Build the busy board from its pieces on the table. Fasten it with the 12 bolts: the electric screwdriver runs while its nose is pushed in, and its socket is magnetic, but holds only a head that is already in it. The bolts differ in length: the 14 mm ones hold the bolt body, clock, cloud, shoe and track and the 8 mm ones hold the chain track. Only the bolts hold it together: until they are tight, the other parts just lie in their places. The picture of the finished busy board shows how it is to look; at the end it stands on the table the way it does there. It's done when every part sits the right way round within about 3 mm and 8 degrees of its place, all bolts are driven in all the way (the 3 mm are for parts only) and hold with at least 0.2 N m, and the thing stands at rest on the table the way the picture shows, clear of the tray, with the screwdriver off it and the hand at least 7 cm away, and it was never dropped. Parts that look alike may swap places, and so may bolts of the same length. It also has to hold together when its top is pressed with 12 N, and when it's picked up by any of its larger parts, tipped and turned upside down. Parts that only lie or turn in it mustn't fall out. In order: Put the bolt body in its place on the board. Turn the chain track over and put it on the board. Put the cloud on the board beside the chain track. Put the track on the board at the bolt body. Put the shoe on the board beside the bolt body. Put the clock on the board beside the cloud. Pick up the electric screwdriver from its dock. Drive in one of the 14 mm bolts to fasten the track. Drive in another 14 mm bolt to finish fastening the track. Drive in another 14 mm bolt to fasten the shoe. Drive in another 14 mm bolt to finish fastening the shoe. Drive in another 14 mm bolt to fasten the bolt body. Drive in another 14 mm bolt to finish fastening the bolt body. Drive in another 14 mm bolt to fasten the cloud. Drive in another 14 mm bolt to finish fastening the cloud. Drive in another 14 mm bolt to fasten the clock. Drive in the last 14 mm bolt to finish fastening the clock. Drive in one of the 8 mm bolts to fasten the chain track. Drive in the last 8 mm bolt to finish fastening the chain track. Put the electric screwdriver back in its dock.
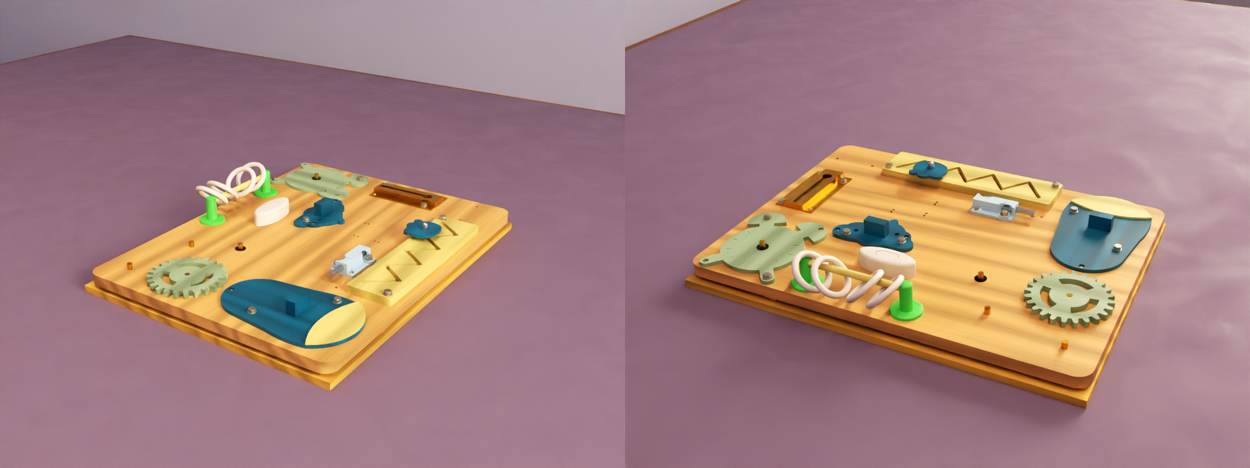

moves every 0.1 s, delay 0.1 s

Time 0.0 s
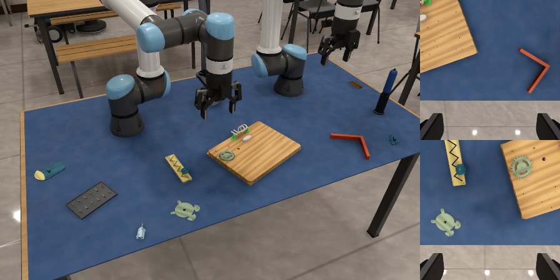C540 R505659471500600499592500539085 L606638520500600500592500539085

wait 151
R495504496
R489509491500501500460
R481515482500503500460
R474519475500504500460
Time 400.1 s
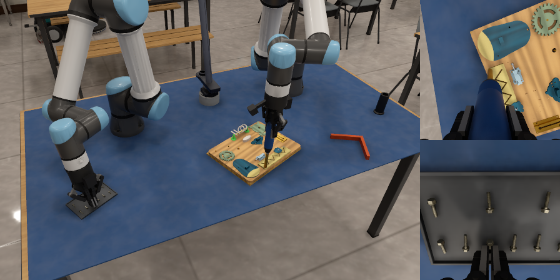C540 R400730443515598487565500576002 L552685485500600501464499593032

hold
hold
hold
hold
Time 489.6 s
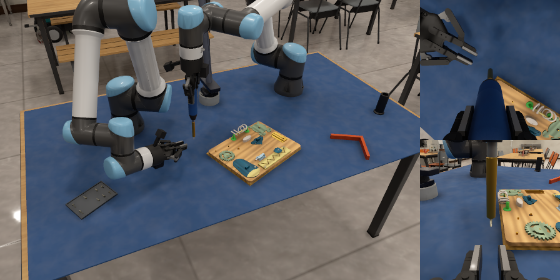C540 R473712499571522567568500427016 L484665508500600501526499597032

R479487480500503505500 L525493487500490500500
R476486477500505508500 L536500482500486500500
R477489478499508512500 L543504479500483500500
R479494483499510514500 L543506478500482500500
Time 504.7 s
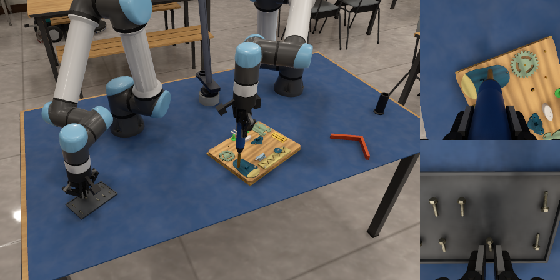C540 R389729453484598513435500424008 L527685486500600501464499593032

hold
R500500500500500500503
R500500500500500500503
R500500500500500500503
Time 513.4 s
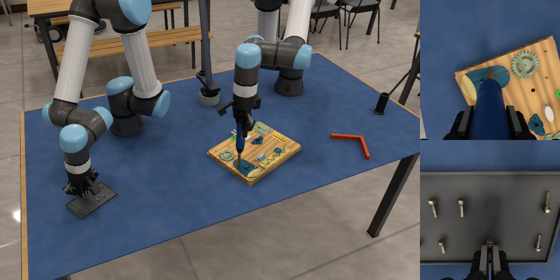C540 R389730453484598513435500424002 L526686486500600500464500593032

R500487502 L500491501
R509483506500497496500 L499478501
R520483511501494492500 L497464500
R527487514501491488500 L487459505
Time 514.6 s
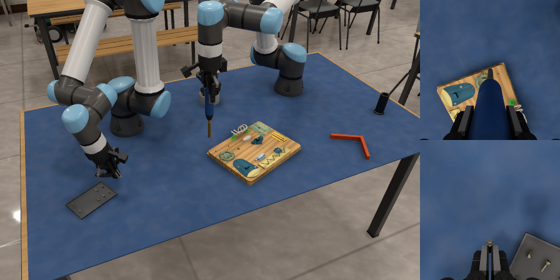C540 R419719467525596516472523407002 L496660502500600500464500593032

R531497512501488484500 L467507516
R530498512501489484500 L480512510
R531498514501489484500 L491512505
R531498515501489485500 L498508501
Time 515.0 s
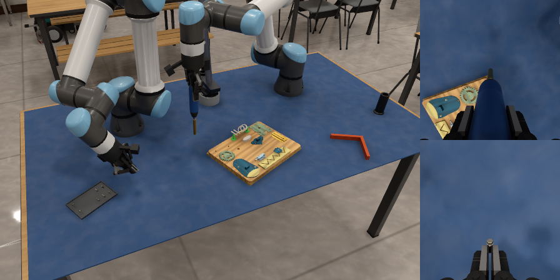C540 R433717472542588522495527404002 L485663508500600500464500593032

R531498516501488484500 L500505500
R530498516501488484500
R530498517502489484500
R530498517502489484500
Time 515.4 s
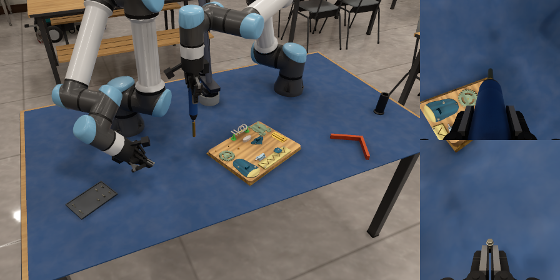C540 R448716480558575533521526406002 L484665508500600500464500593032

R530499518501488484500
R529500519501488484500
R528500519501489485500
R528499521501489485500
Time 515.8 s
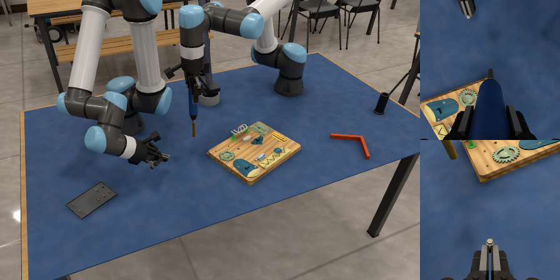C540 R459716487565562544540521411002 L484665508500600500464500593032

R527498523501489484500
R525497523501489484500
R523498522501489485500
R522498522501489486500
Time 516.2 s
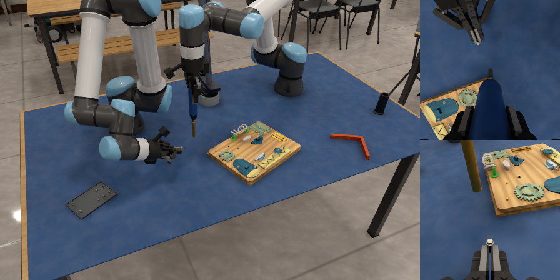C540 R471715496569547555558510419002 L484665508500600500464500593032

R521499521501491488500
R517500517501494492500
R512500513500497495500
R507499508
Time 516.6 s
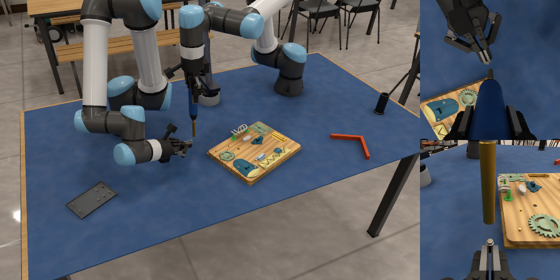C540 R479715504568536564568501427002 L484665508500600500464500593032

R504499505500500499500
R502500503
R501500501
hold
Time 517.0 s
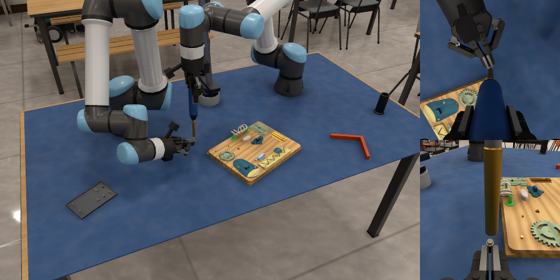C540 R481714506568535564568500427002 L484665508500600500464500593032

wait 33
L500501499
L499502499
L498503499
L498503500
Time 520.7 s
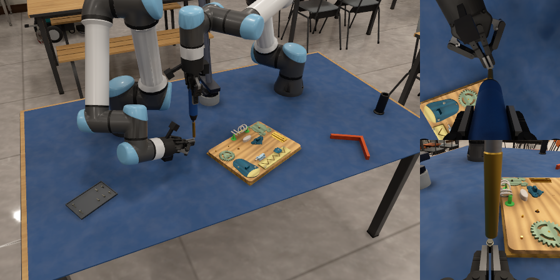C540 R481714506568535564568500427002 L484666508500600500464500593032

L500504500
L501504500
L501503500500502500500
L501501501500505500500
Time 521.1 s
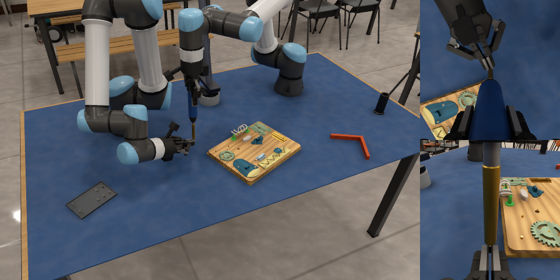C540 R481715506568535564568500427002 L484668508500600500464500593032

L501500501500508500500
L499500499500512499500
L498499498500515499500
L499500499500516500500
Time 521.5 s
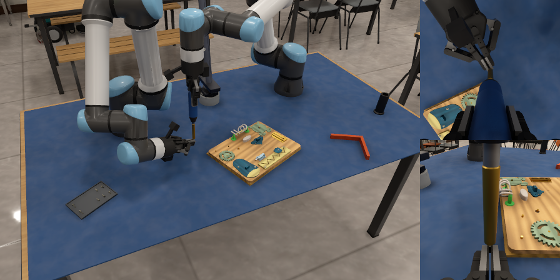C540 R481715506568535564568500427002 L484668508500600500476500597032

L500500499500517501500
L498499502499518500500
L499499502499523500500
L499500501500532500500
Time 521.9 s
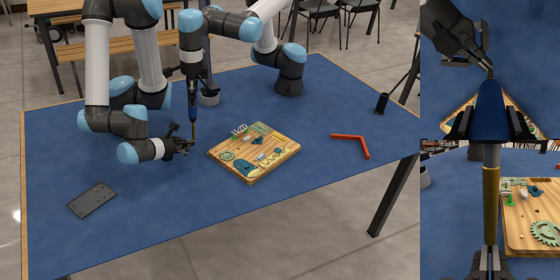C540 R481715506568535564568500427002 L484668508500600500501500600032

L501500499501540501500
L500500500500544500500
L500500500500545500500
L500500500500545500500
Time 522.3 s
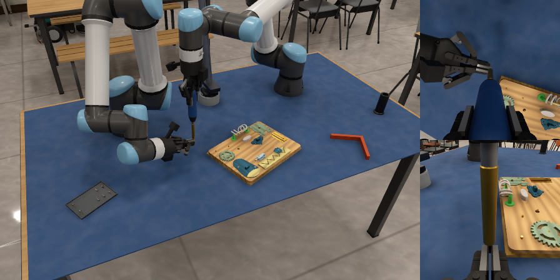C540 R481714506568535564568500427002 L484668508500600500555500583032

L499500500500543500500
L499500500500540500500
L500500499501526500500
L501500499501499501500
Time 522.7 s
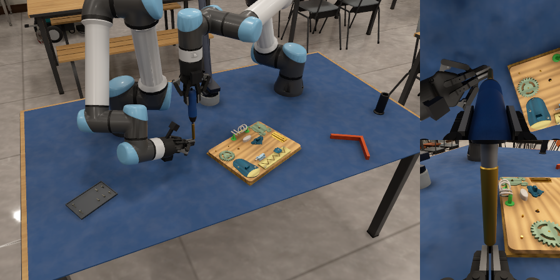C540 R481715506568535564568500427002 L483668508500600500595500532032

L501500500500479501500
L500500500500473500500
L500500500500473500500
L500501500500473500500
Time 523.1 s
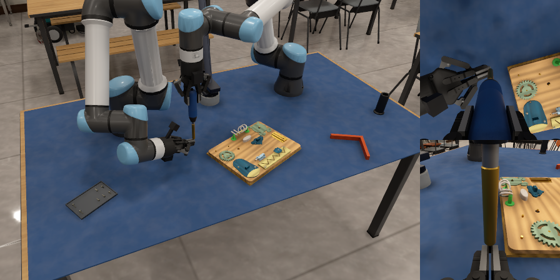C540 R481715506568535564568500427002 L484668508500600500587500549032

L500501500500478500500
L499500500500489500500
hold
hold
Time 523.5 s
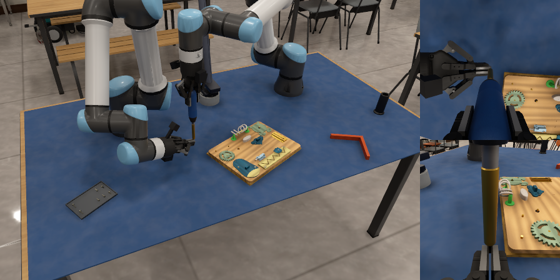C540 R481715506568535564568500427002 L484668508500600500568500573032

hold
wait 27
L501500500500499501500
L501500500500489501500
L500500500500474500500
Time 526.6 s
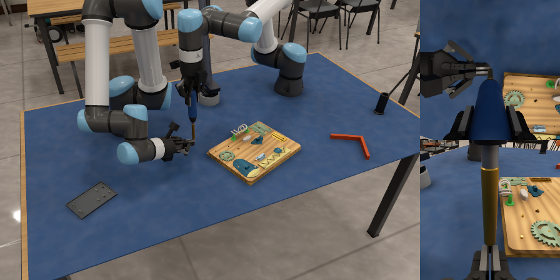C540 R481715506568535564568500427002 L484668508500600500568500573032

L500500500500466500500
L500499499500464500500
L500499499500464500500
L500499499500463500500
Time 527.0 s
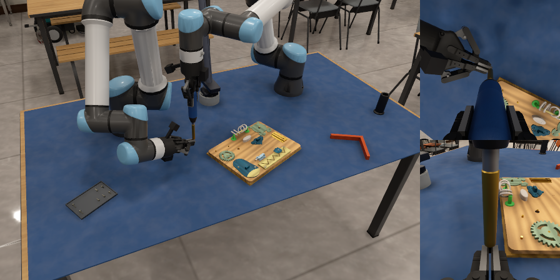C540 R481714506568535564568500427002 L484668508500600500528500596032

L500499501499463500500
L500500501499465500500
L500499500500484500500
L500499500500509500500
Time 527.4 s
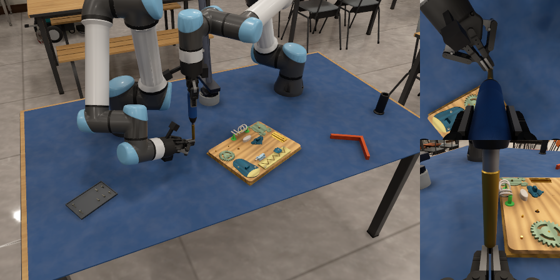C540 R481714506568535564568500427002 L484669508500600500473500596032

L500500499500523500500
L500500500500527500500
L500499500500527500500
L500499500500527500500
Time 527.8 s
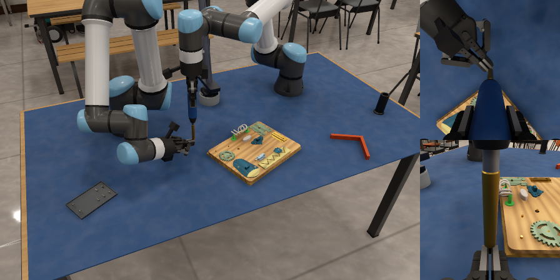C540 R481715506568535564568500427002 L484669508500600500498500600032

L500500500500519500500
L500500500500508500500
hold
hold
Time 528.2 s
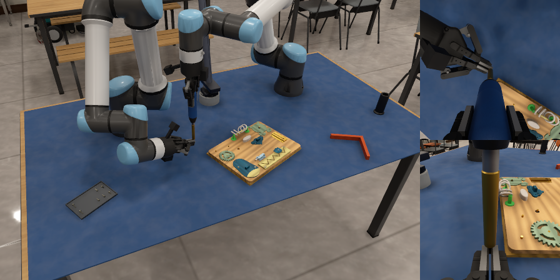C540 R481714506568535564568500427002 L484669508500600500526500597032

hold
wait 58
R500500500500500500514
R500500500500500500510
hold
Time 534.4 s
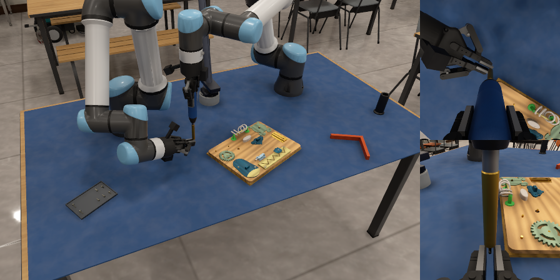C540 R481715506568535564568500427021 L484669508500600500526500597032

hold
R499500500 L500498500
R495497496 L502493500
R489494490500500500493 L506487499500499500500
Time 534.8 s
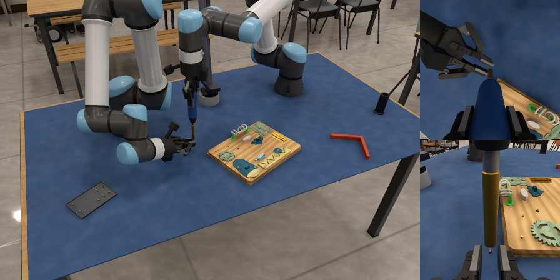C540 R481714506568535564568500427016 L484668508500600500526500597032

R481493481500502502500 L519488497500495500500
R475493474500504505500 L533492496500491500500
R475495474500507509500 L544497496500487500500
R477498478500510513500 L550501496500485500500
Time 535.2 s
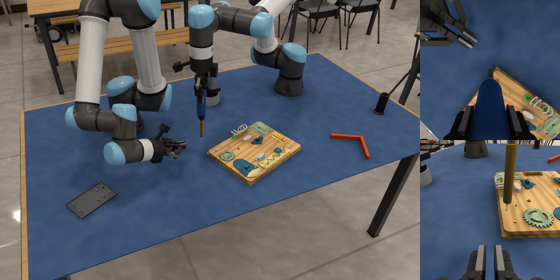C540 R472711497569539561565503424008 L494664506500600500516500599032

R478501481500512514500 L552505496500485500500
R479503481499512514500 L550505496500486499500
R479502480499512514500 L551505496500485499500
R479500480499512514500 L551504495500485499500
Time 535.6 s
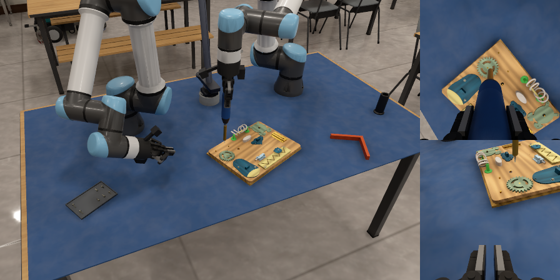C540 R462712489570553548548515414008 L516667504500600500494500600032

R478500482499512515500 L551507494500485500500
R478502484499512515500 L548512494500485499500
R477502484499513514500 L541515495500487499500
R476502483499513514500 L533517497500490499500
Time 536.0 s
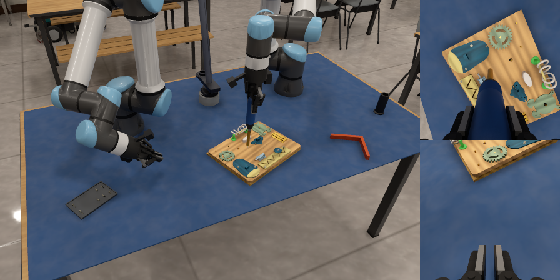C540 R452712481565568535527522406008 L538672501500600500471500596032

R475502483499512515500 L520515498
R474503485499512515500 L509512499500498500500
R473503485499512514500 L503508499
R474503485499512514500 L500505499
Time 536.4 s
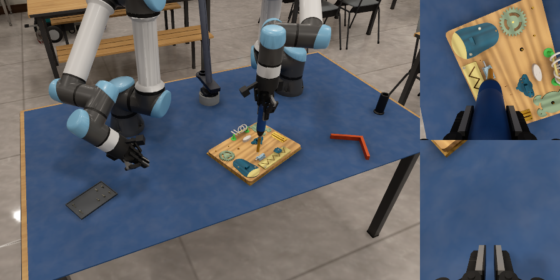C540 R440713474555580523504525403008 L546678500500600500464500593032

R474503485499512515500 L499502500
R475503486499512515500
R475503485499512514500 L500499500
R475504485499512514500
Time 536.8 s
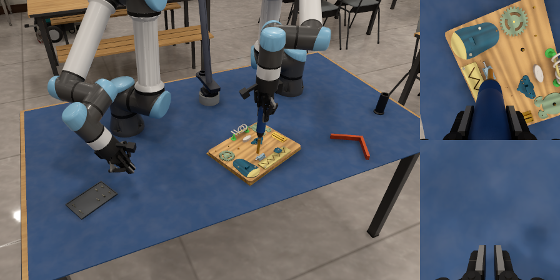C540 R428714468540591514481523405008 L546679500500600500464500593032

R475504485499512515500
R475504485499512515500
R475505485499512515500
R475505485499512514500
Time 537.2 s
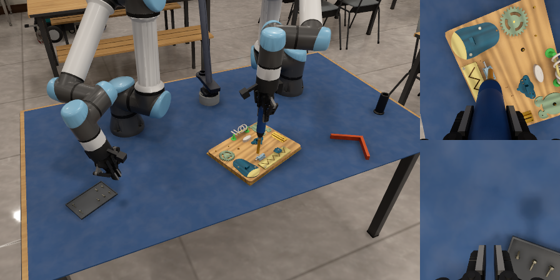C540 R417716461522597508459516410008 L546679500500600500464500593032

R475505484499512514500
R476506483499512515500
R478510484499511514500
R481513487499509511500
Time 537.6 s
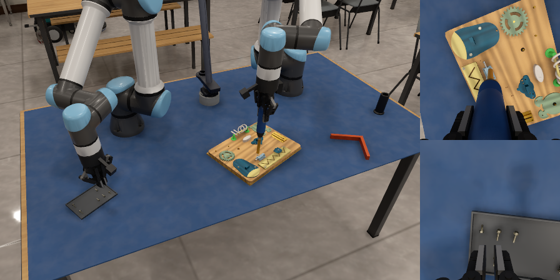C540 R406718454503600505441506419008 L546679500500600500464500593032

R487514491499506507500
R492513495499503504500
R497510498
R499507499500500501500
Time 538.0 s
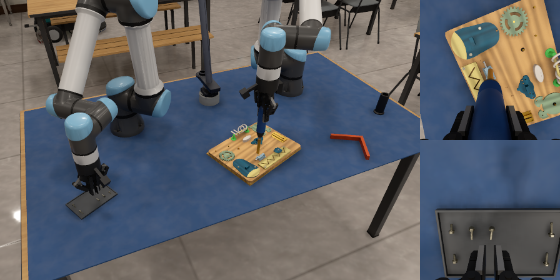C540 R401724451495600504435500424008 L546679500500600500464500593032

hold
hold
R501500500
hold
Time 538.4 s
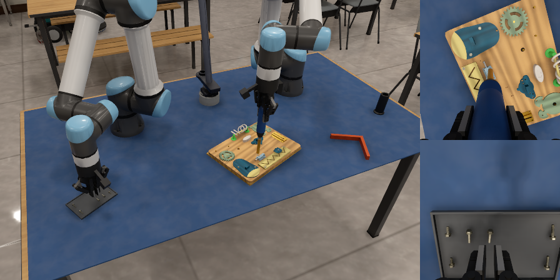C540 R401725451494600505435500424008 L546679500500600500464500593032

hold
hold
hold
hold
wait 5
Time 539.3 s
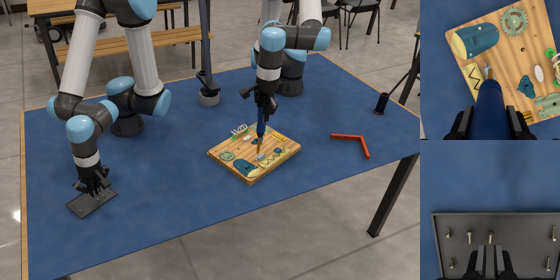C540 R401725451494600505435500424008 L546679500500600500464500593032

hold
hold
hold
hold
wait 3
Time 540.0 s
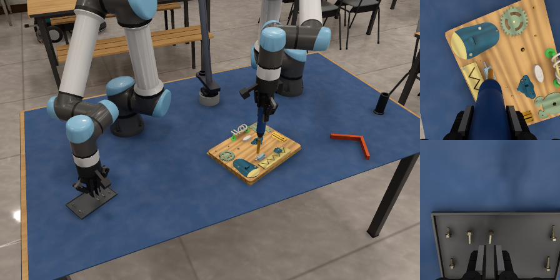C540 R401725451494600505435500424008 L546679500500600500464500593032

hold
hold
hold
hold
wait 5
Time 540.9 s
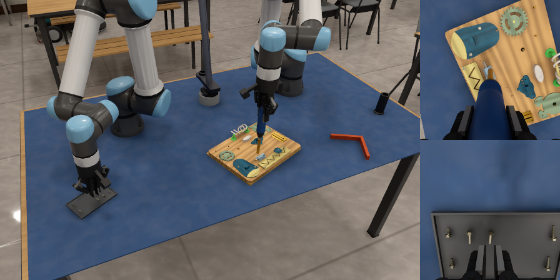C540 R401725451494600505435500424008 L546679500500600500464500593032

hold
hold
hold
hold
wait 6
